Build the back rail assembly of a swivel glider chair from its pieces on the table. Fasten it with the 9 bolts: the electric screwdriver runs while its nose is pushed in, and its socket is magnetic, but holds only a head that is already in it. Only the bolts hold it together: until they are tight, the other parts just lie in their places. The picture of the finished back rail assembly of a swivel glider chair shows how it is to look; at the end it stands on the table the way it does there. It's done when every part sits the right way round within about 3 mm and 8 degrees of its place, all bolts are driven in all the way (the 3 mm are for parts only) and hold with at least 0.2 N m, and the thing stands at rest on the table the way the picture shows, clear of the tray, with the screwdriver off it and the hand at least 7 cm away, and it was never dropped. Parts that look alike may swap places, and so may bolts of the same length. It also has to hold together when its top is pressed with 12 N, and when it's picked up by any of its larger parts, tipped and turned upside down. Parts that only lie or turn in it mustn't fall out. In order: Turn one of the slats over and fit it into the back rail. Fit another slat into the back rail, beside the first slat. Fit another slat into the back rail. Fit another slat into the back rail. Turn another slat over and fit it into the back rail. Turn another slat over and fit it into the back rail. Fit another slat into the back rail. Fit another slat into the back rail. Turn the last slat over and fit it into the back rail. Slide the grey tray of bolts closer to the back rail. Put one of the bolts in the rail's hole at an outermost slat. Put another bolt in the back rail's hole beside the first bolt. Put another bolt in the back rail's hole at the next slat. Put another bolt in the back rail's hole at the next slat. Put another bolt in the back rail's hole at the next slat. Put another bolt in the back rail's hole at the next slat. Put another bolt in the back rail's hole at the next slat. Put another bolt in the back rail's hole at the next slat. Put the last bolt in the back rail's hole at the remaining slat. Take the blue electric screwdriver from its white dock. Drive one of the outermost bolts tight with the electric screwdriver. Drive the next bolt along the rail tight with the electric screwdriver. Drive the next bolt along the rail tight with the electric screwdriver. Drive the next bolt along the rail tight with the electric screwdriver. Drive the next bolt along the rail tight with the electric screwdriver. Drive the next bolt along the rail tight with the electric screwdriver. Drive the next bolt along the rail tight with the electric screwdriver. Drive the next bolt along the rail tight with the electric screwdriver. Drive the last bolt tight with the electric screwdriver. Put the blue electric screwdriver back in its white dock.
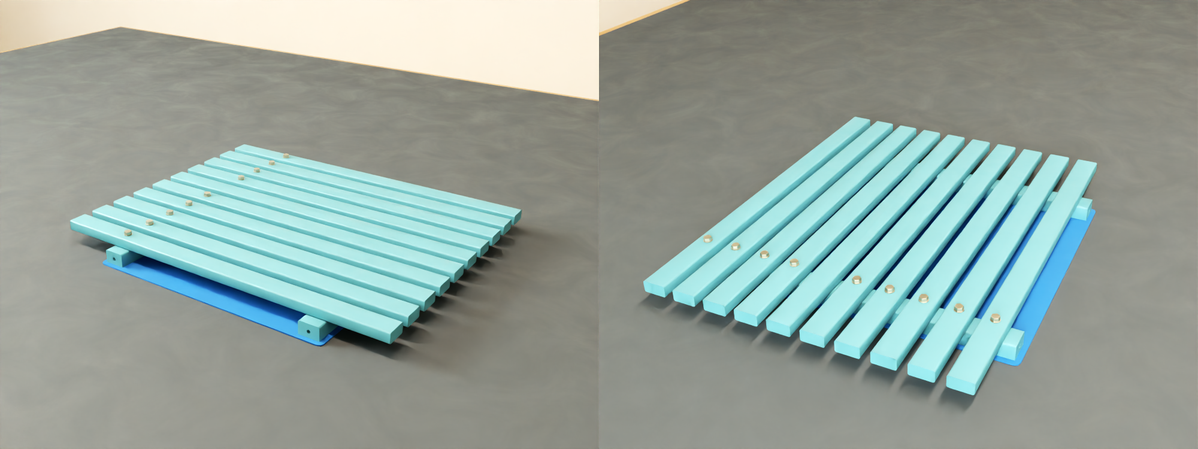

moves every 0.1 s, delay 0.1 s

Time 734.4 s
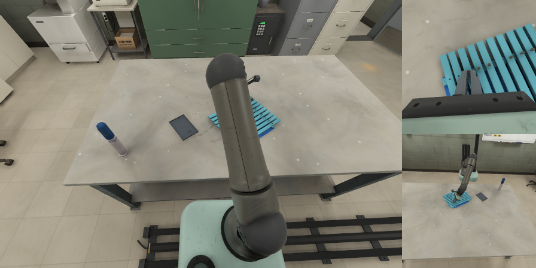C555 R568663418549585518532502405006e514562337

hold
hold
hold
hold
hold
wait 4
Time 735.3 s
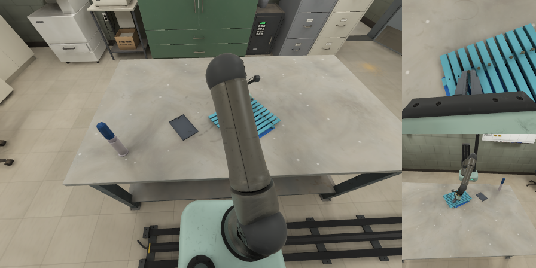C555 R568663418549585518532502405006e514562337

hold
hold
hold
hold
hold
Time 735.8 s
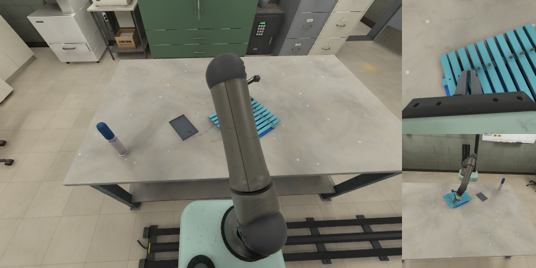C555 R568663418549585518532502405006e514562337

R500501500
R500502501
R500502501
hold
hold
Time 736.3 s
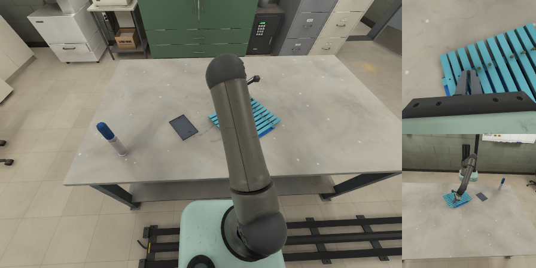C555 R568664419549585518532501405006e514562338

hold
hold
hold
hold
hold
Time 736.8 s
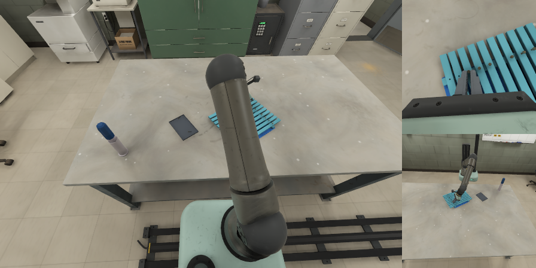C555 R568664419549585518532502405006e514562338

hold
R500500500500500499515
R500500500500500499507
hold
hold
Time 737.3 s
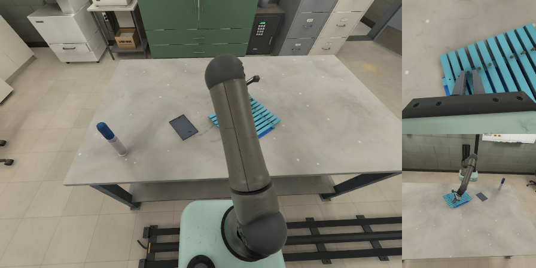C555 R568664419550585518532501405013e514563338

hold
R500497500
R500492499
R500489499
R500490500
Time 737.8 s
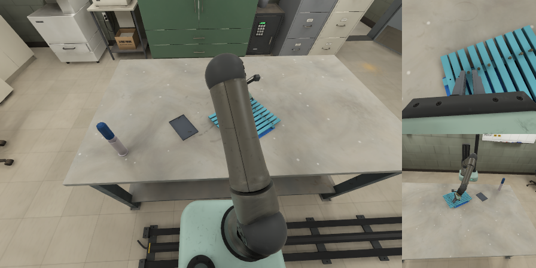C555 R568661418550585518532501405013e514562337

R500493501
hold
hold
hold
hold
